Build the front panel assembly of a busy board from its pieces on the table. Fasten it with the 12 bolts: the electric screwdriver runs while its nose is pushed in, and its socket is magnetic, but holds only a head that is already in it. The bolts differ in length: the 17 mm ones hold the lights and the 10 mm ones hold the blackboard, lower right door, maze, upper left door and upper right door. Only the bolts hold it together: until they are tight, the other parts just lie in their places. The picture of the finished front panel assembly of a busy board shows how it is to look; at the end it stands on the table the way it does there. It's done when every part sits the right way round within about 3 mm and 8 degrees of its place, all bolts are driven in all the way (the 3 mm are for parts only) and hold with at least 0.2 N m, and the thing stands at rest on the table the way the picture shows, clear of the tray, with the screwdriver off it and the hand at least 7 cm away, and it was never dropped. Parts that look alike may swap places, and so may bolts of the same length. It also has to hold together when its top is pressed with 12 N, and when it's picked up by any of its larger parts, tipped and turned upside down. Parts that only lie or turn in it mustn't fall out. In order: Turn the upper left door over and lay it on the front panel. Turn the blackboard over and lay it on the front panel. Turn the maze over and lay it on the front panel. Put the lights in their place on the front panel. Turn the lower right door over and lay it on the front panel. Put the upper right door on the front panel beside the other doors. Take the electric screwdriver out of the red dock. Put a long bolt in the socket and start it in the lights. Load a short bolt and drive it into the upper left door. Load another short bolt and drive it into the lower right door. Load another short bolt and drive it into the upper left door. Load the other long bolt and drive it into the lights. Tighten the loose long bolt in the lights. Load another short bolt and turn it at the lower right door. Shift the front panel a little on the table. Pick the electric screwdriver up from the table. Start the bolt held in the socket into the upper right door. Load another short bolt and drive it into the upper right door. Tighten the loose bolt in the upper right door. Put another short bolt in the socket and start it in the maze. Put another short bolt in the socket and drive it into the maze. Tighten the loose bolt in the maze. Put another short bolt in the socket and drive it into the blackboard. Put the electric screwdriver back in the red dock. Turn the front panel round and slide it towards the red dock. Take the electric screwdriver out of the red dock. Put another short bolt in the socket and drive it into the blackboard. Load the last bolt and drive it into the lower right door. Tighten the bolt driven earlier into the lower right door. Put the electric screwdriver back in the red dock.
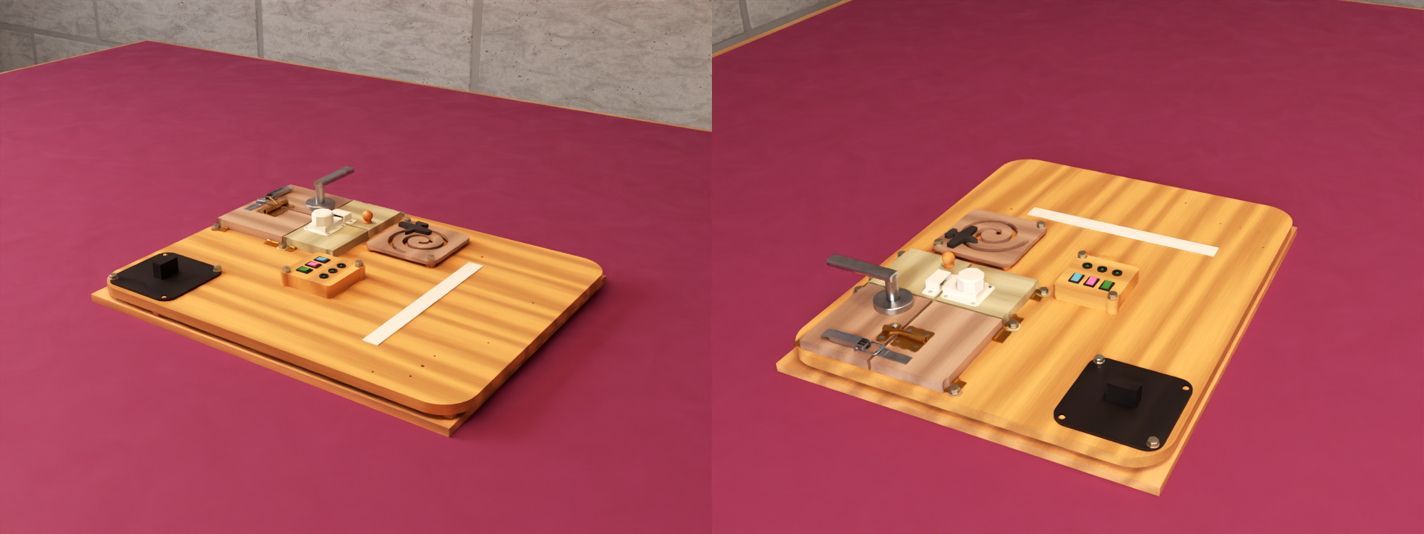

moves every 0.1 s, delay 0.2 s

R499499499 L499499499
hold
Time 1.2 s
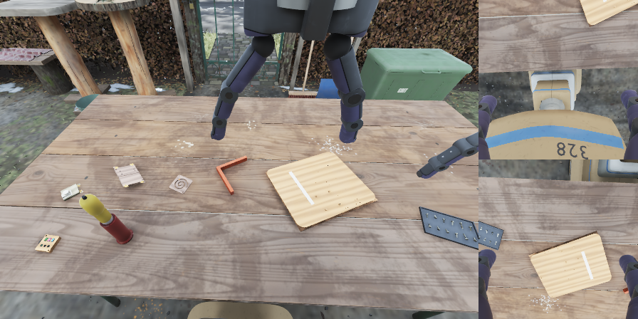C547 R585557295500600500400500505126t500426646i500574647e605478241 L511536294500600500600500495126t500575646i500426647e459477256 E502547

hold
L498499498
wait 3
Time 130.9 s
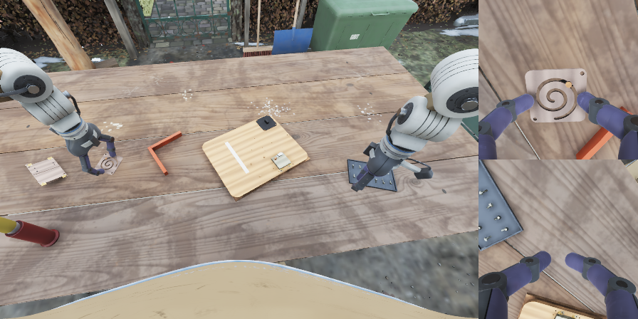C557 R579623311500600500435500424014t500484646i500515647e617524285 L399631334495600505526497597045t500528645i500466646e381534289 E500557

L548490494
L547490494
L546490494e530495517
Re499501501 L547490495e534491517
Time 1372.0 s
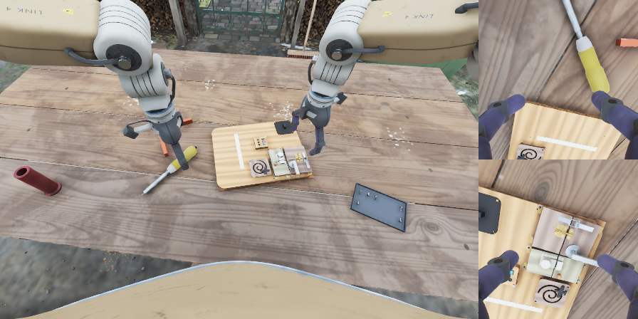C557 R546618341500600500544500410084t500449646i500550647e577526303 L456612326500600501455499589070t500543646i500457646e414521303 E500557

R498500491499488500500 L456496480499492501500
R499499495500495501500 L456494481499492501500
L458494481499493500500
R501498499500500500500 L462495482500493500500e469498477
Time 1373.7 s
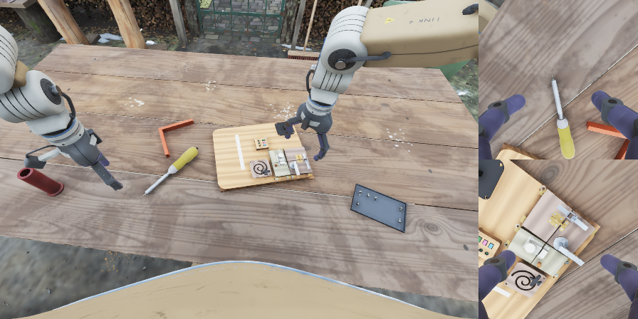C557 R544619337499600500566500425090t500447646i500553647e579524303 L418610311500600500436500577070t500543646i500457646e377520284 E500557

L497500499500500500500 B509547513
B510555516
B511561517
B511564518
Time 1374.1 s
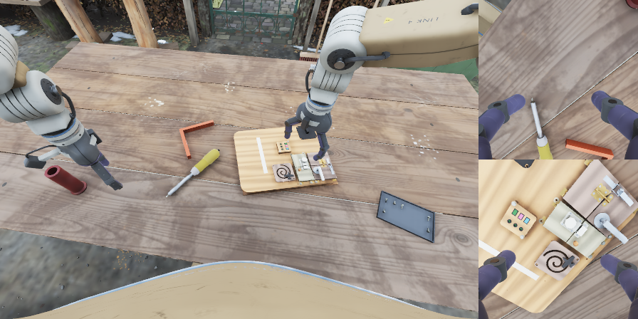C557 R544619337500600500566500425090t500447646i500553647e582524302 L418610312500600500436500577070t500543646i500457646e380520284 E500557

B511564518
B511561517
B510556516
B508546514
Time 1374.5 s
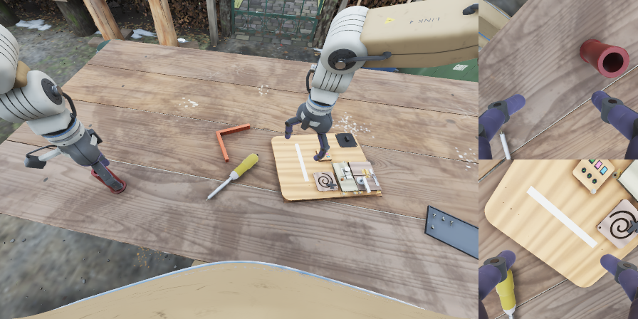C557 R544619337500600500566500425090t500447646i500553647e583524302 L418610311500600500436500577070t500543646i500457646e382520284 E500557

B507537511
B505526507
B503514504
hold
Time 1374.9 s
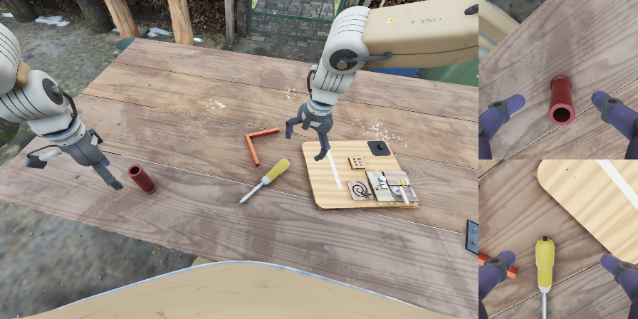C557 R545619337500600500566500425090t500447646i500553647e582524302 L419610311500600500436500577070t500543646i500457646e381519284 E500557

hold
hold
hold
hold
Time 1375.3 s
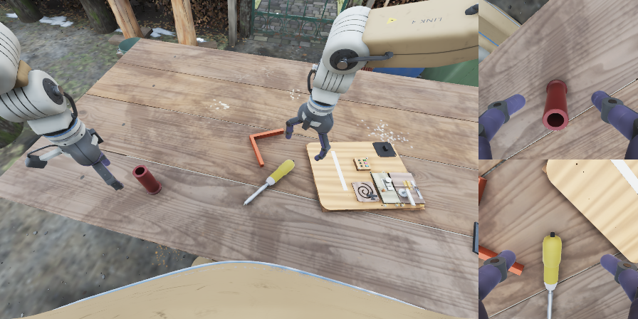C557 R545619337500600500566500425090t500447646i500553647e580524303 L419610311500600500436500577070t500543646i500457646e378519284 E500557

L500499499
hold
hold
hold
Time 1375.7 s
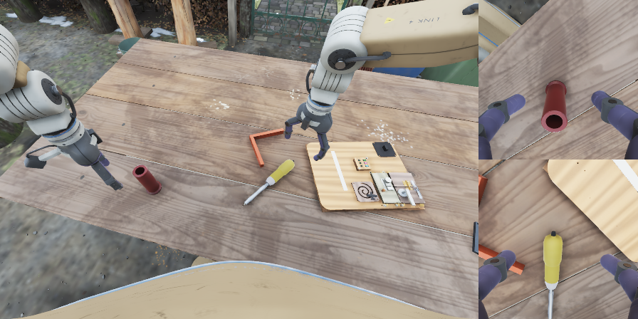C557 R545619337500600500566500425090t500447646i500553647e579524303 L418610311500600500436500577070t500543646i500457646e378520284 E500557

hold
hold
hold
hold
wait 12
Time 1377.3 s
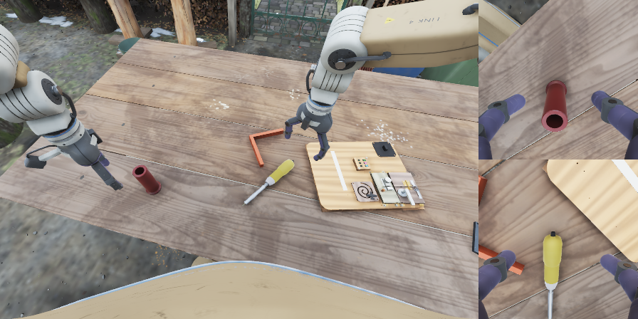C557 R545619337500600500566500425090t500447646i500553647e579524303 L418610311500600500436500577070t500543646i500457646e378520284 E500557

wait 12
R500499498t500503500i500498500
R497502496t500507500i500492500
R493506494t500513500i500482500
R488510491t500523498i500467496
R484514489t500524497i500467494
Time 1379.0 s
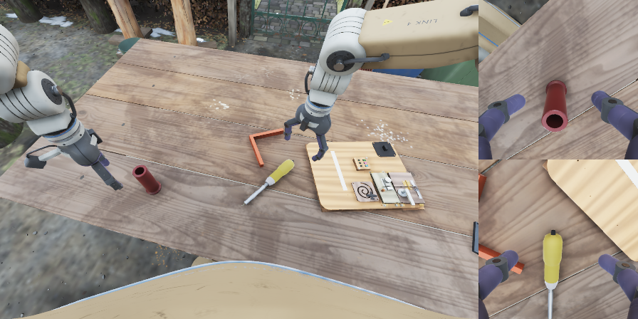C557 R543620337500600500566500425081t500451646i500549647e579524303 L418610311500600500436500577070t500543646i500457646e378520284 E500557

R483517488t500529492i500462487
R485520489t500525491i500468485
R491521492500501501500t500510497i500488495
R496520495t500489505i500516508
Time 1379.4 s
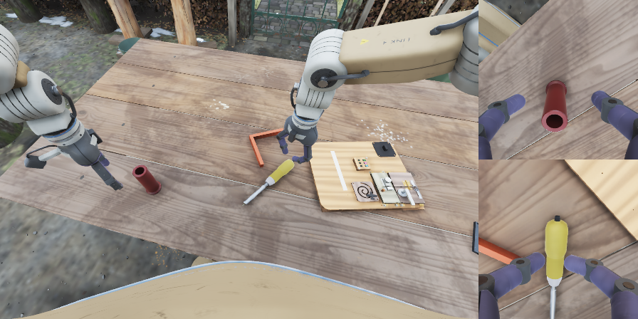C557 R536627333500600499566500425008t500483641i500508638e575529304 L418610311500600500436500577070t500543646i500457646e378520284 E500557

R500515497t500479507i500531512
R501509499t500481505i500529509
R501504499i500518504
hold
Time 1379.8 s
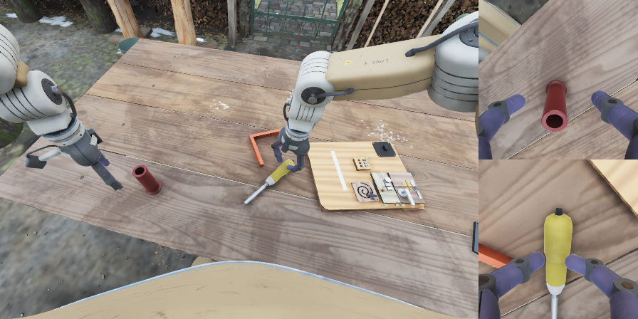C557 R535635331499600499566500425031t500474645i500521645e572535305 L418610311500600500436500577070t500543646i500457646e378520284 E500557

hold
hold
Ri500501500
hold
hold
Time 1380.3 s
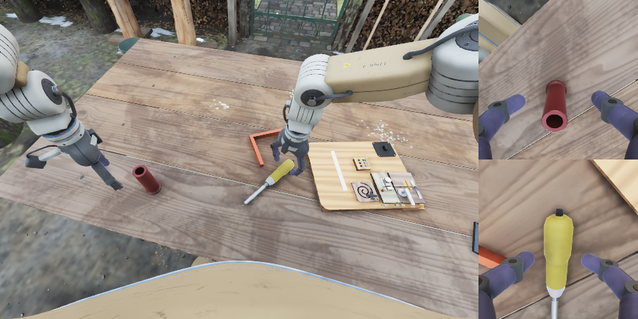C557 R535636331499600499566500425049t500467646i500533646e572536305 L418610311500600500436500577070t500543646i500457646e378520284 E500557

hold
hold
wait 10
R501499499
R501501499
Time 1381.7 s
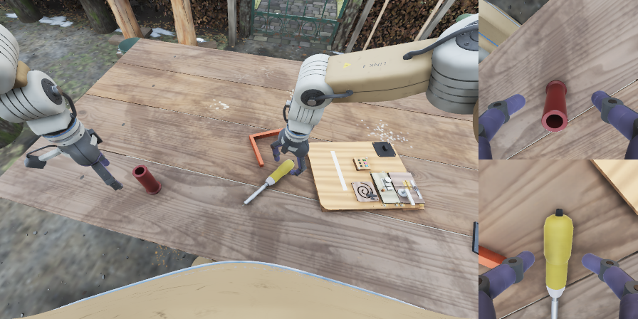C557 R535636331499600499566500425049t500467646i500533646e572536305 L418610311500600500436500577070t500543646i500457646e378520284 E500557

R501503499t500501500i500499500
R501506500t500500501
R501508500t500500501
R501509499t500505499i500492499
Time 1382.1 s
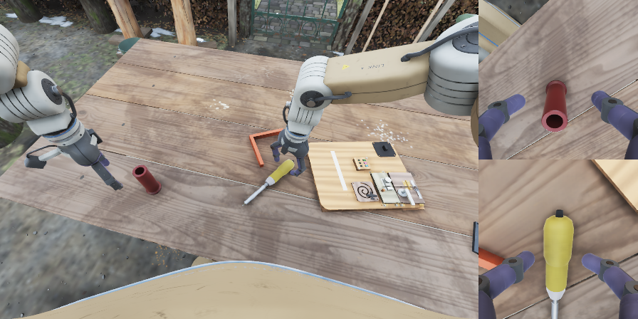C557 R535637331499600499566500425049t500467646i500533646e572536305 L418610311500600500436500577070t500543646i500457646e378520284 E500557

R500509499501500500500t500510498i500486497
R501507499t500514496i500480495
R501503499t500498501i500504501
R501501499t500494502i500510503
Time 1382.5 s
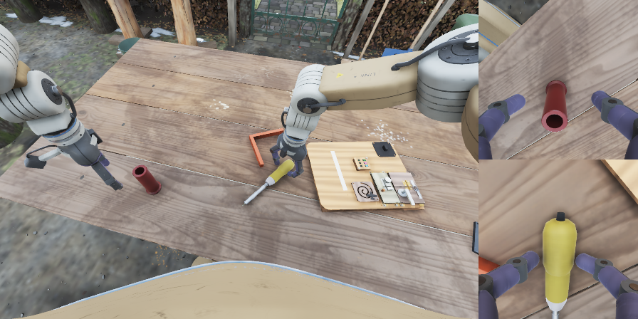C557 R534641331500600500566500425033t500474645i500523645e571539305 L418610311500600500436500577070t500543646i500457646e378520284 E500557

Rt500493502i500511503
Ri500505501
Rt500499500i500501500
Ri500499499
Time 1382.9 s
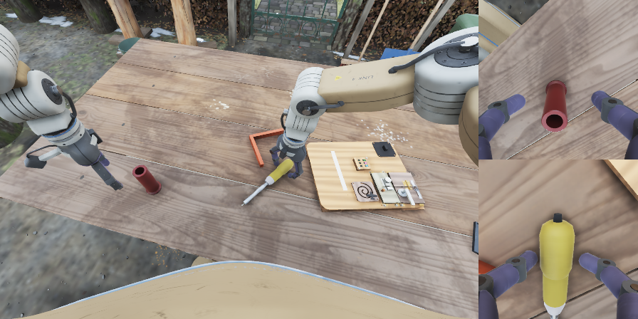C557 R535642332500600500566500425045t500469647i500531647e570540305 L418610311500600500436500577070t500543646i500457646e378520284 E500557

Rt500505499i500495499
Rt500506500i500494500
hold
Rt500505500i500495500
Rt500500499i500495500
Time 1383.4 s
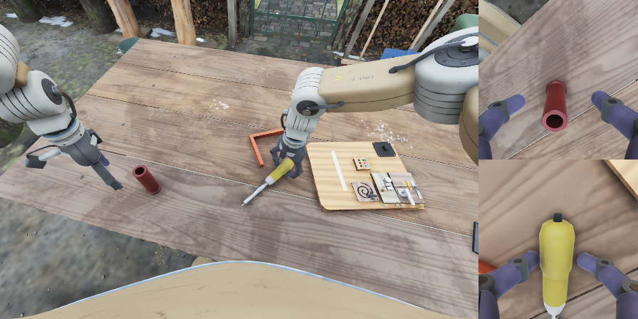C557 R535642332500600500566500425037t500473646i500527647e571540305 L418610311500600500436500577070t500543646i500457646e378520284 E500557

Ri500495500
Rt500499500i500495500
Rt500511498i500488496
Rt500524492i500472487
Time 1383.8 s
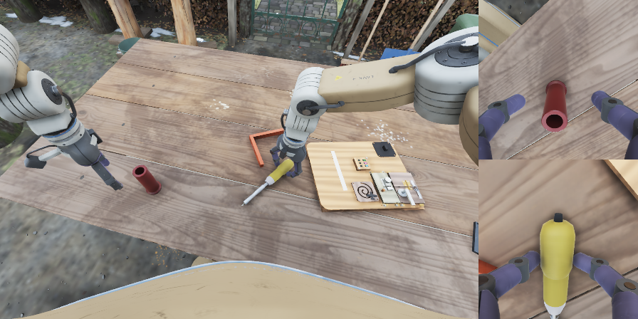C557 R535642332500600500566500425033t500473646i500522647e571540305 L418610311500600500436500577070t500543646i500457646e378520284 E500557

Rt500534484i500459475
Ri500459475
Rt500533484i500457474
Rt500532485
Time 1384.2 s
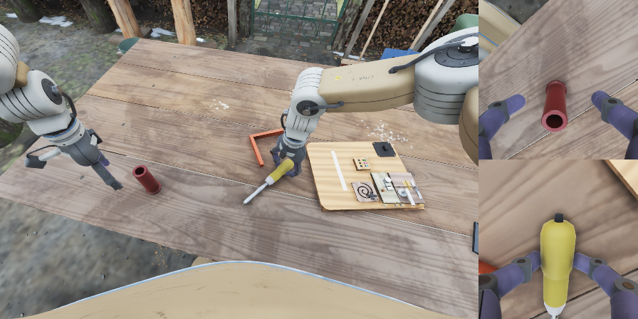C557 R535642332500600500566500425028t500477645i500521646e571540305 L418610311500600500436500577070t500543646i500457646e378520284 E500557

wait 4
R501498499
R501497499
R501493499
R501487499
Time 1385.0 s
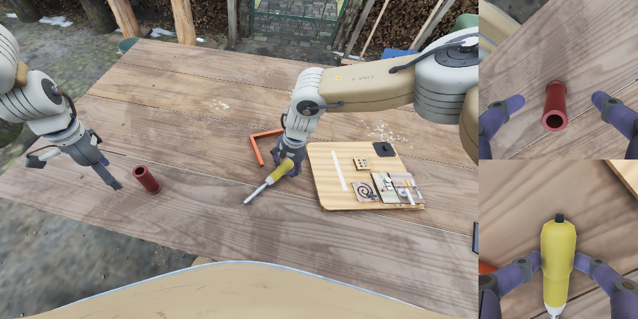C557 R535642332500600500566500425027t500477645i500521646e571540305 L418610311500600500436500577070t500543646i500457646e378520284 E500557

R501478499
R501467499
R501460498
R502457497499503500500
